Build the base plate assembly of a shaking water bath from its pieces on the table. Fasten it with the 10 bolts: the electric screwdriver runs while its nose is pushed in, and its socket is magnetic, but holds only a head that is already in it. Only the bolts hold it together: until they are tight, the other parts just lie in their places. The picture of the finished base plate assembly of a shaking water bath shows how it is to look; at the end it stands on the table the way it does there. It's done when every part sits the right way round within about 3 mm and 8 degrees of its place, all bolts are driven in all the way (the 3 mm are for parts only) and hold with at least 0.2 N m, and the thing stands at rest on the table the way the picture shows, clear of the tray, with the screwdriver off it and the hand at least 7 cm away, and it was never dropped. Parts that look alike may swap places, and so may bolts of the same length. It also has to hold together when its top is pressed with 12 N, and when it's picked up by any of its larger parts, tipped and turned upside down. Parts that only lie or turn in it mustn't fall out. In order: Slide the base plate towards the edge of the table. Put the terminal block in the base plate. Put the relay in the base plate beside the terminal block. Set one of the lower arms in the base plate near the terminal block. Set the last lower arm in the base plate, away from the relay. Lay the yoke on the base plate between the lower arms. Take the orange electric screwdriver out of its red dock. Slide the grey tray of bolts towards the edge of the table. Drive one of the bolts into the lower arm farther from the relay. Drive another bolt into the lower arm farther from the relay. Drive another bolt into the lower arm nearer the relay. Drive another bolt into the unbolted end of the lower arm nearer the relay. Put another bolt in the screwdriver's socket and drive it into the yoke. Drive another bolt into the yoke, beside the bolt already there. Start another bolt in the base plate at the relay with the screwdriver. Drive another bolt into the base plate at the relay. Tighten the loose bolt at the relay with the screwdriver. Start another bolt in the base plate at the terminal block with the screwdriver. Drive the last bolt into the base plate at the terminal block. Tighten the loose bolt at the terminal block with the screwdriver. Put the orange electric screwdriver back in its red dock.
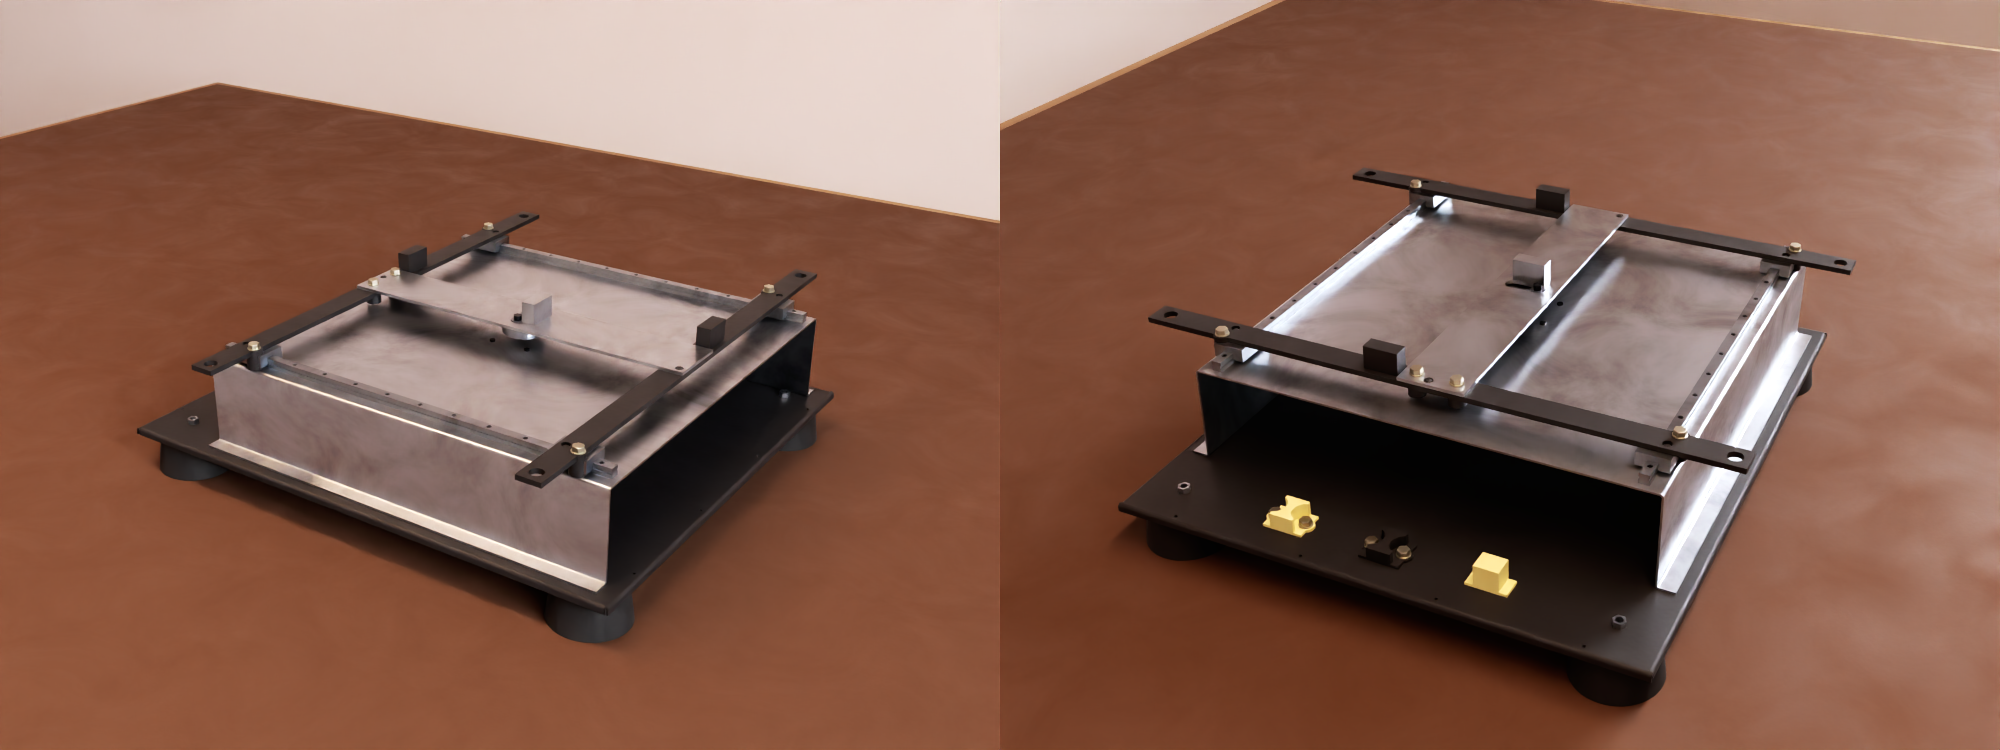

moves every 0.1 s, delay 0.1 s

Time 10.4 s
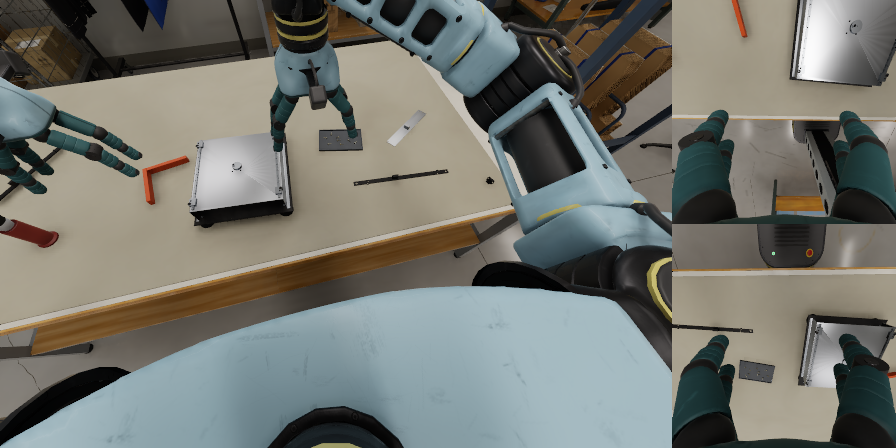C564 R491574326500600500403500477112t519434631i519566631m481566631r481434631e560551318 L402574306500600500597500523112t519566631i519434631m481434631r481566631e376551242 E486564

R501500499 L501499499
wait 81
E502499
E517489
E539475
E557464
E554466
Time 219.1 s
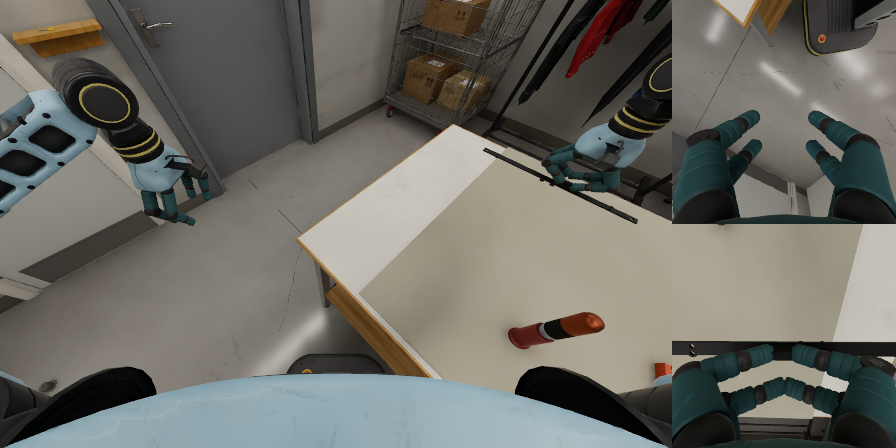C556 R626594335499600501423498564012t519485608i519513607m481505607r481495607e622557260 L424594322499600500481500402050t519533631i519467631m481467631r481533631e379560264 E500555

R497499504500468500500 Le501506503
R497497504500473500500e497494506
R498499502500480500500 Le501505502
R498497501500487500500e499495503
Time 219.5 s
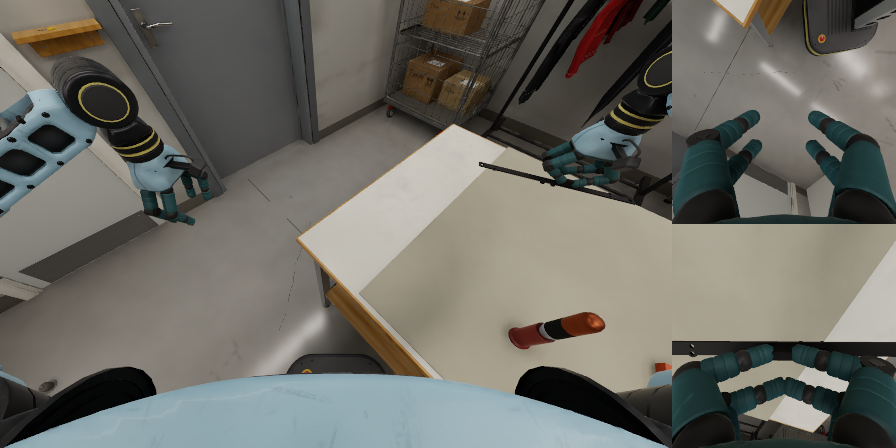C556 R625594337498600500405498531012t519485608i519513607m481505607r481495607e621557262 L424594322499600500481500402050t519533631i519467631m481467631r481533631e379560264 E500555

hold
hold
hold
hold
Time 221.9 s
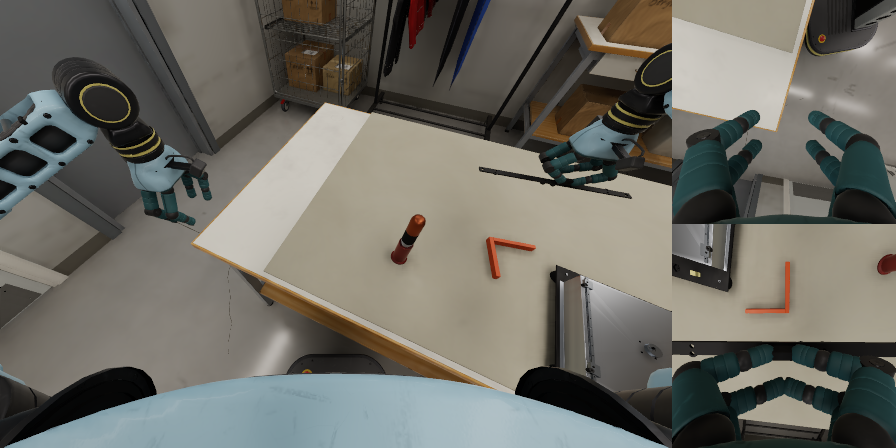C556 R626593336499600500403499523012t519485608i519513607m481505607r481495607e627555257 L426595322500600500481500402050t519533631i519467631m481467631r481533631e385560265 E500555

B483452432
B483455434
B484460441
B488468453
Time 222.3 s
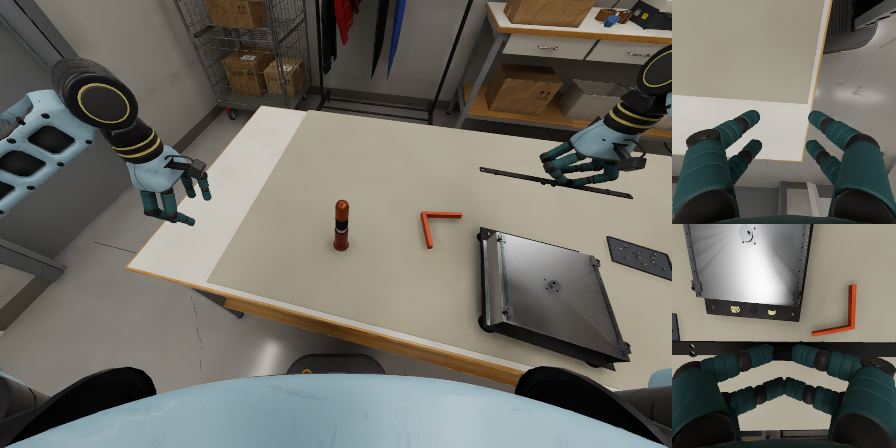C556 R624594337498600500403498523012t519485608i519513607m481505607r481495607e619555262 L424594322499600500481500402050t519533631i519467631m481467631r481533631e377560264 E500555

B492478469
B497490486
hold
hold
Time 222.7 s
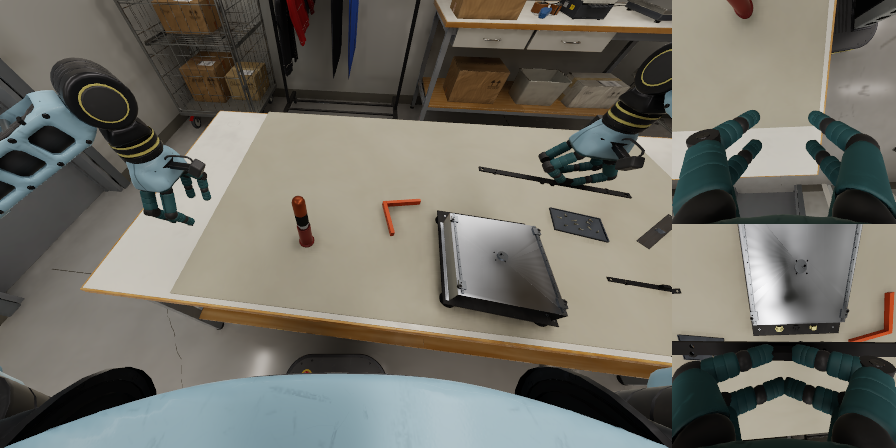C555 R623594338498600500403498523012t519485608i519513607m481505607r481495607e618555264 L423594323499600500481500402050t519533631i519467631m481467631r481533631e377560265 E500555

hold
hold
hold
hold
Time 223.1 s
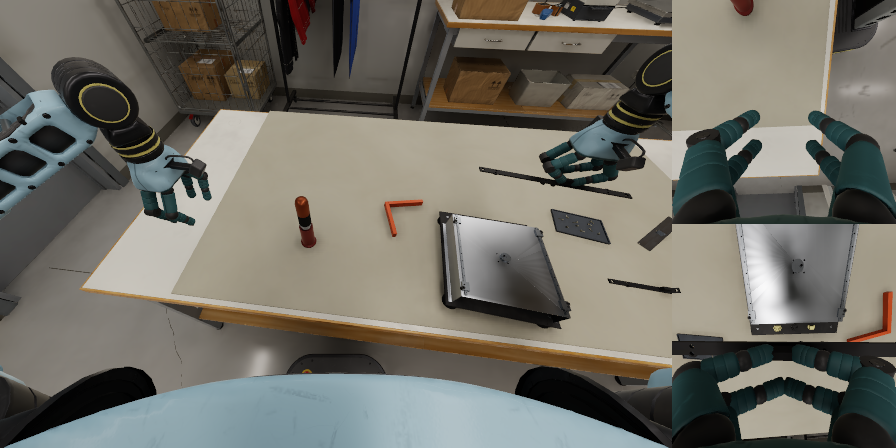C556 R625593337499600500403499523012t519485608i519513607m481505607r481495607e621555262 L425594322500600500481500402050t519533631i519467631m481467631r481533631e379560264 E500555

hold
hold
hold
hold
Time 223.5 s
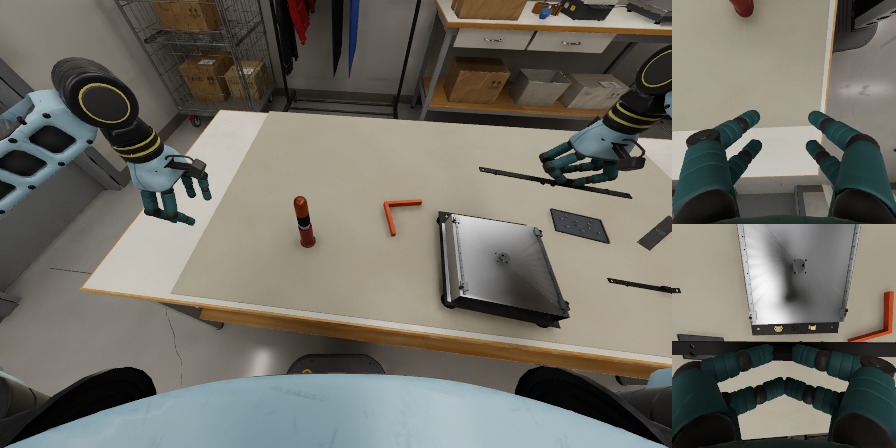C556 R625594337498600500403498523012t519485608i519513607m481505607r481495607e621555262 L424594322499600500481500402050t519533631i519467631m481467631r481533631e379560264 E500555

hold
Ri500489492
hold
hold
hold
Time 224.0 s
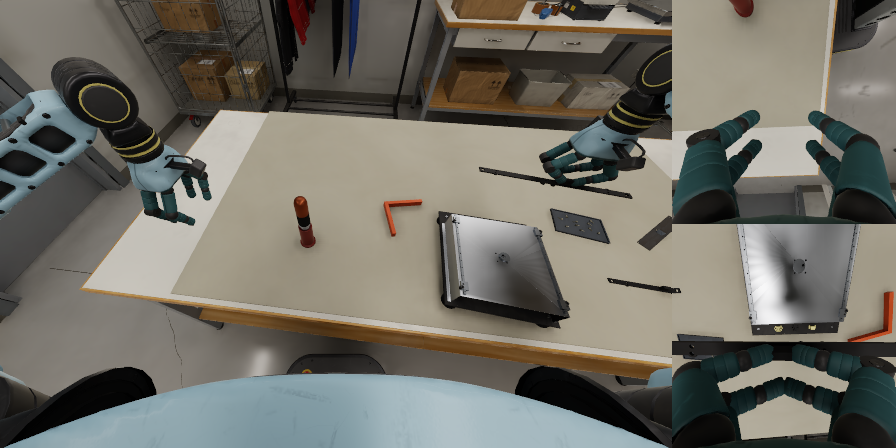C556 R625594337498600500403498523012t519485608i519513607m481505607r481495607e620555262 L424594322499600500481500402050t519533631i519467631m481467631r481533631e379560264 E500555

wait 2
R498503499
R497508500
R496520501
R496531502500499500500
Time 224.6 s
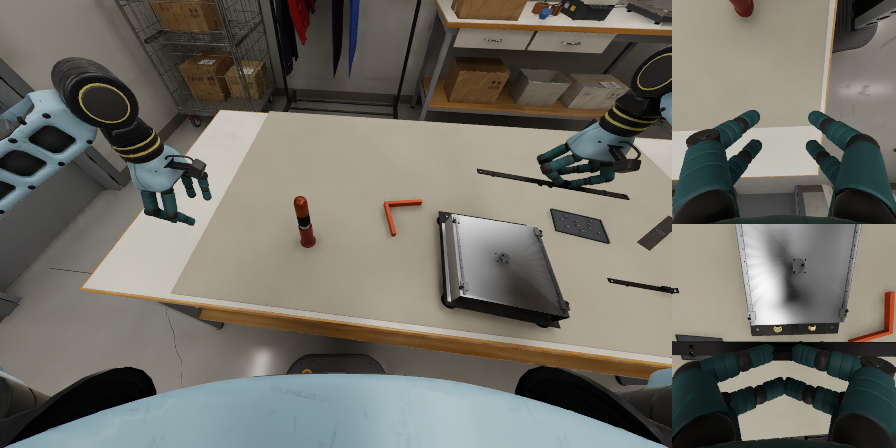C556 R624596337498600500403498523012t519485608i519513607m481505607r481495607e621556262 L424594322499600500481500402050t519533631i519467631m481467631r481533631e379560264 E500555

R496541503
R495546503
R496547502501499500500
R496546500
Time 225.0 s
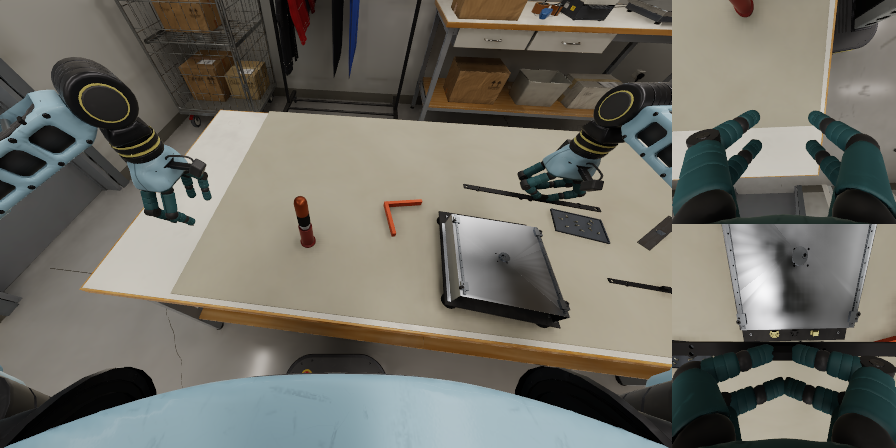C556 R623610339498600499403499523012t519485608i519513607m481505607r481495607e620559263 L424594322499600500481500402050t519533631i519467631m481467631r481533631e379560264 E500555

R498539499
R498532498
R499522498
R499513498
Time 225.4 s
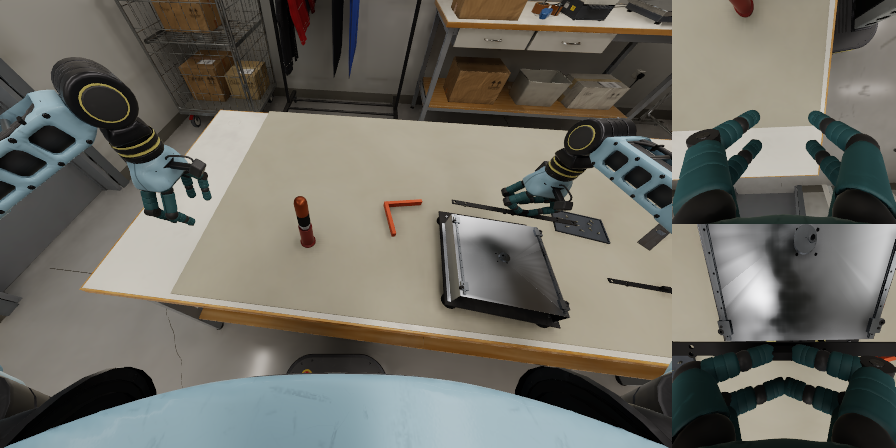C556 R622625339498600500402498522012t519485608i519513607m481505607r481495607e620564262 L424594322499600500481500402050t519533631i519467631m481467631r481533631e379560264 E500555

R499506498
hold
hold
hold
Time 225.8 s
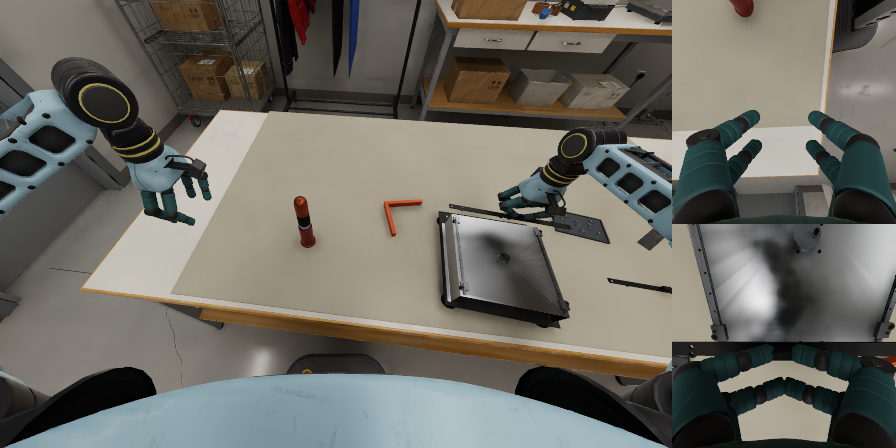C556 R622627339498600500402498522012t519485608i519513607m481505607r481495607e620564262 L424594322499600500481500402050t519533631i519467631m481467631r481533631e379560264 E500555

hold
hold
hold
hold
hold
hold
hold
hold
Ri500488491
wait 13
R500503499500500499500
R500508499500500498500
R500515499499500497500
R500518499
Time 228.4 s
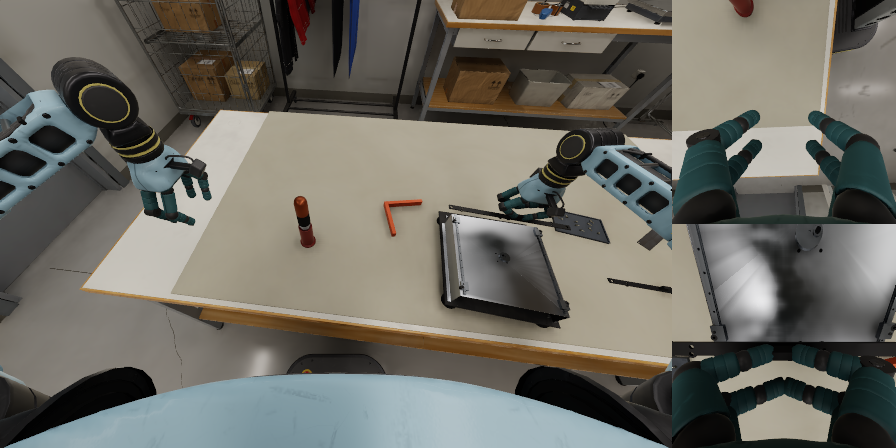C556 R622628339499600500402499522012t519485608i519513607m481505607r481495607e620564262 L424594322499600500481500402050t519533631i519467631m481467631r481533631e379560264 E500555

R499518499499500498500
R499515499
R499510499
R499506499
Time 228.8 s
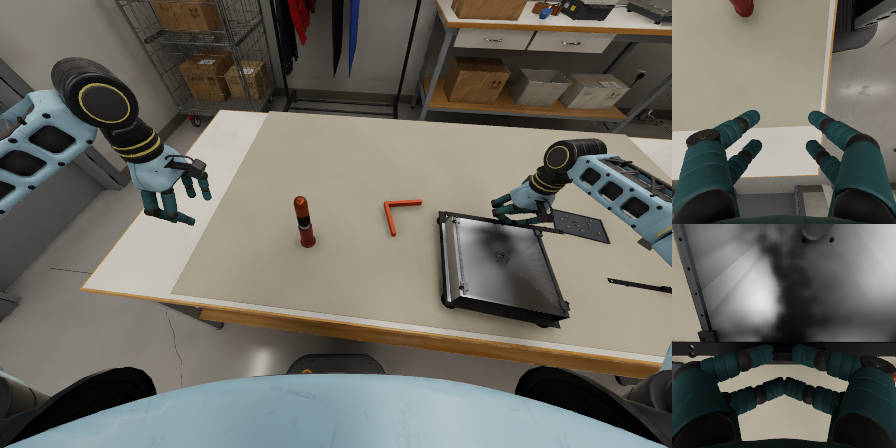C556 R622634339502600499402502522012t519485608i519513607m481505607r481495607e619566264 L424594322499600500481500402050t519533631i519467631m481467631r481533631e379560264 E500555

R499504499
hold
R500502499
R500501499
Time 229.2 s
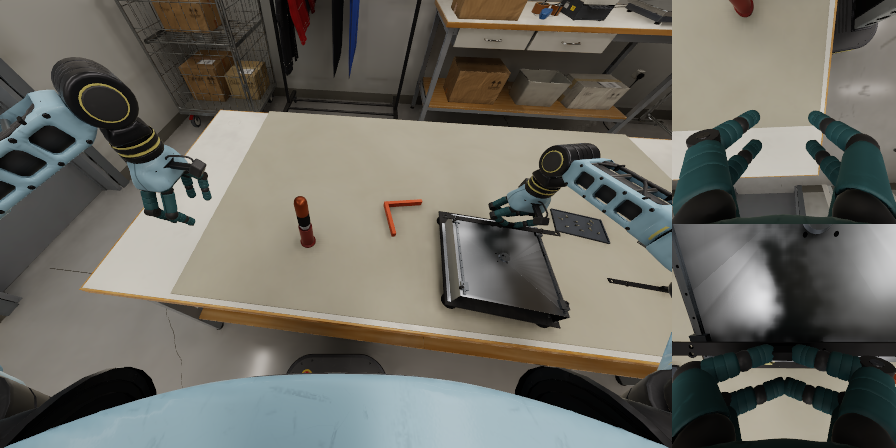C556 R622636339502600499402502522012t519485608i519513607m481505607r481495607e618567264 L424594322499600500481500402050t519533631i519467631m481467631r481533631e379560264 E500555

R501501499
R501500499
R501501498
hold
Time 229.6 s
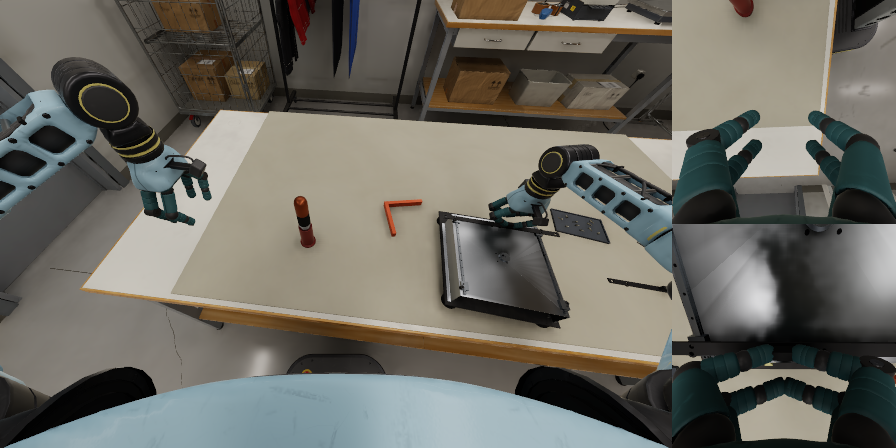C556 R622637339502600499402502522012t519485608i519513607m481505607r481495607e618567264 L424594322499600500481500402050t519533631i519467631m481467631r481533631e379560264 E500555

hold
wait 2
R499499498
R498500497
R497500497
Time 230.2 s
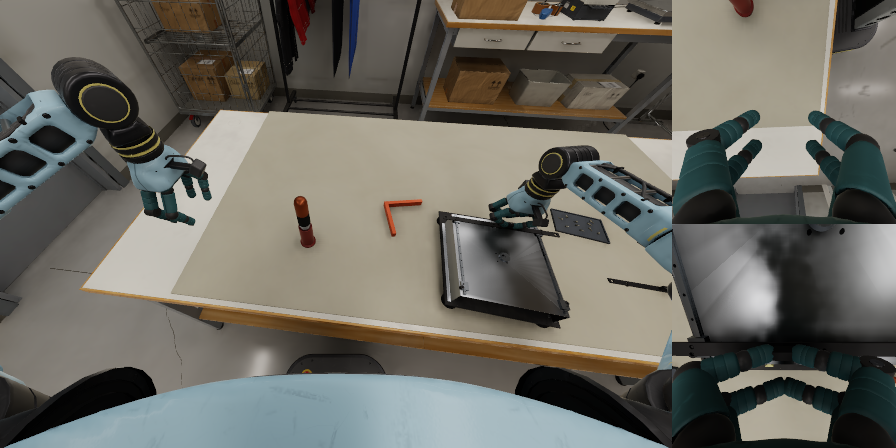C556 R622637338502600499402502522012t519485608i519513607m481505607r481495607e619567264 L424594322499600500481500402050t519533631i519467631m481467631r481533631e379560264 E500555

R497500498
R497499499
R498500501
R498500503
